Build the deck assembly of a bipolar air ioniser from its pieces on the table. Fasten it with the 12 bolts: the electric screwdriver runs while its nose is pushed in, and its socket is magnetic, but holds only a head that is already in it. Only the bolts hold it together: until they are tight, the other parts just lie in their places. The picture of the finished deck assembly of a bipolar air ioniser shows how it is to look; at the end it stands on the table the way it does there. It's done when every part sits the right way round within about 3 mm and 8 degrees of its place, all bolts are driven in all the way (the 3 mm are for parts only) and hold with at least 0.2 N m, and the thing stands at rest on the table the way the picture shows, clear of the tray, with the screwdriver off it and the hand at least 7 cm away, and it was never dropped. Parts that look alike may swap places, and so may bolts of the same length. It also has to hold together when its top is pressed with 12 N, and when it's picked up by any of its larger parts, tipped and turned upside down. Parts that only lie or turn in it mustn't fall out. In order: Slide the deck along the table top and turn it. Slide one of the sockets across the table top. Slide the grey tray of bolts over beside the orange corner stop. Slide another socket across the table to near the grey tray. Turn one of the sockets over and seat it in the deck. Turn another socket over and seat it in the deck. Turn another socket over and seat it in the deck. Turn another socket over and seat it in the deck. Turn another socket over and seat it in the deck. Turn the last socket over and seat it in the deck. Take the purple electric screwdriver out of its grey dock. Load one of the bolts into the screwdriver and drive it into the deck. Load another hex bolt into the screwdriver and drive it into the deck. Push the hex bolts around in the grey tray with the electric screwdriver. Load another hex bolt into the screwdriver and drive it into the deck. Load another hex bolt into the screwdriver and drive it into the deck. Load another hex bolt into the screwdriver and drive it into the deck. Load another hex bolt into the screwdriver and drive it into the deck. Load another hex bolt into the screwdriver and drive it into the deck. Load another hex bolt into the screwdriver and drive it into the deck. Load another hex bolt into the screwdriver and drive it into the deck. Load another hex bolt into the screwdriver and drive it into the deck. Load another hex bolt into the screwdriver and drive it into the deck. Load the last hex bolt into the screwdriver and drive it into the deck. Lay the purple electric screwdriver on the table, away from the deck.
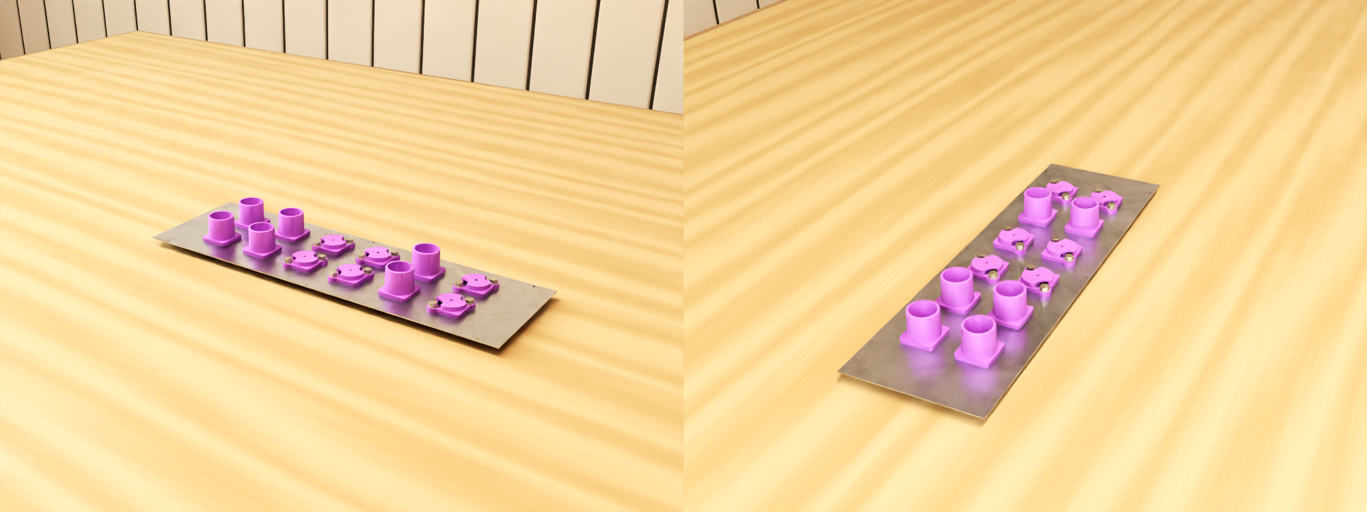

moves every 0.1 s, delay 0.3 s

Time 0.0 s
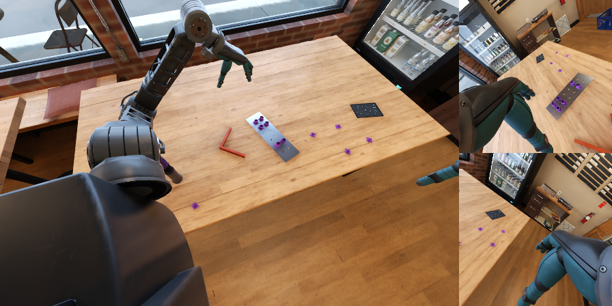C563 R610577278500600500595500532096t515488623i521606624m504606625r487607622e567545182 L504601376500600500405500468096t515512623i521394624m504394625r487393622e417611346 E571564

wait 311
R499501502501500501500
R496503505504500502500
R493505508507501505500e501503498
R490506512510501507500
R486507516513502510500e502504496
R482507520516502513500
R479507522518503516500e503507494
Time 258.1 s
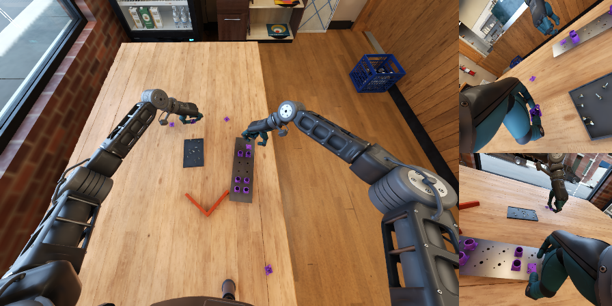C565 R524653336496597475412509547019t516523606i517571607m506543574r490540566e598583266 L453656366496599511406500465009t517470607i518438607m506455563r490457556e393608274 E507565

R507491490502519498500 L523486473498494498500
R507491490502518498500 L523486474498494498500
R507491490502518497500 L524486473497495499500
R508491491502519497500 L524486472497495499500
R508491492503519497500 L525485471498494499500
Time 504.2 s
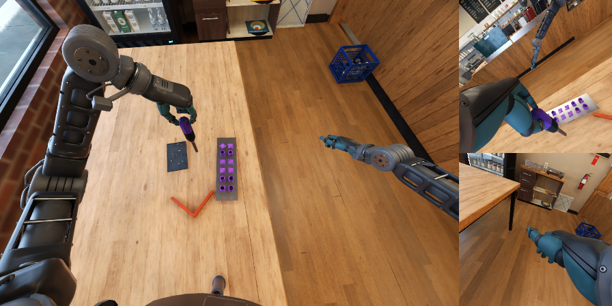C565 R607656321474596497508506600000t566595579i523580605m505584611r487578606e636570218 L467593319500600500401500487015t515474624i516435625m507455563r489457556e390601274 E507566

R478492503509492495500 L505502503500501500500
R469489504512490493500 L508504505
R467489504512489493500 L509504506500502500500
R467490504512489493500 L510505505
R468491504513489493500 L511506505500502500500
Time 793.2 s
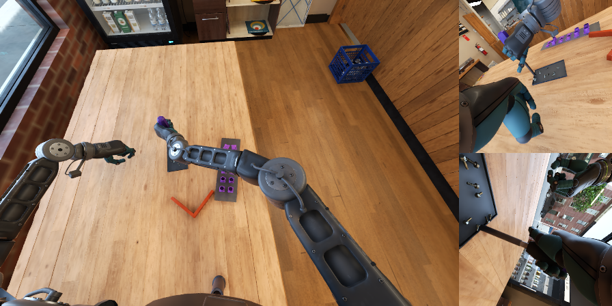C565 R435643356505529596400499506000t565596579i521529572m505527564r489531565e530589272 L389658316500600500421500439003t518466607i518440608m506457574r490460566e360601215 E507566

hold
hold
R499500498
R497500494
R494500490e501505499
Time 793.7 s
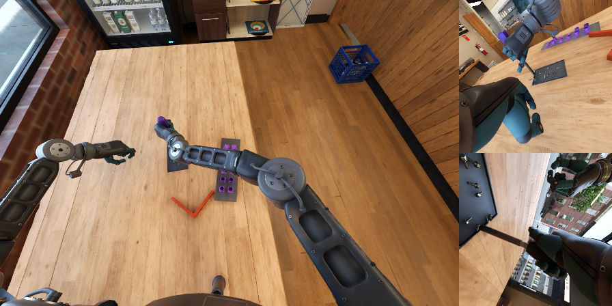C566 R435642351505529596400499505000t565596579i521529572m505527564r489531565e530588268 L389657312500600500421500439003t518466607i518440608m506457574r490460566e361601210 E507566

R493499488
R493499488e501506498
R494498489
R494499489e501506498
R495496490
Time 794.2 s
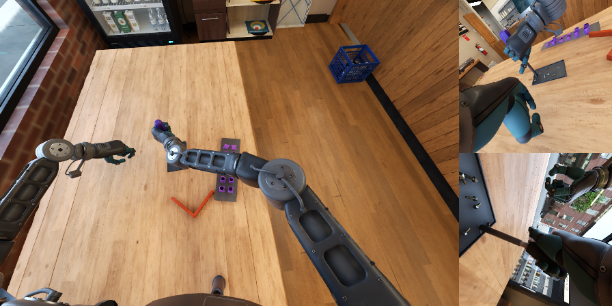C565 R432643351505529596400499506000t565596579i521529572m505527564r489531565e531591271 L389658316500600500421500439003t518466607i518440608m506457574r490460566e360601215 E507566

R496493492e503503500
R497487497e505503501
R499485500e507503502
R500490500
hold
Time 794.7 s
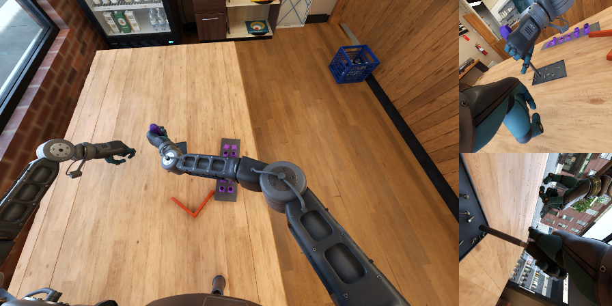C566 R430639341505529596400499506000t565596579i521529572m505527564r489531565e532593267 L389657312500600500421500439003t518466607i518440608m506457574r490460566e361601211 E507566

R500499500
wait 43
R501499504
R505498513e502505498
R508499518
R508504516e501509497
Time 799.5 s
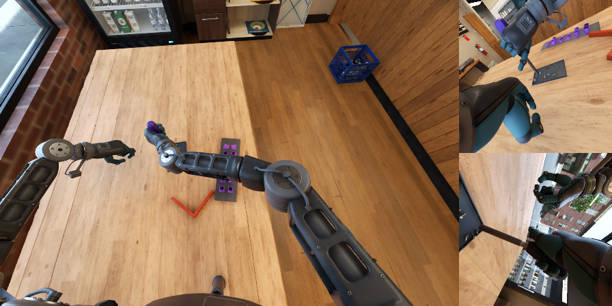C565 R430637346505529596400499506000t565596579i521529572m505527564r489531565e533593271 L389658316500600500421500439003t518466607i518440608m506457574r490460566e360601215 E507566

R504505510
hold
hold
hold
hold
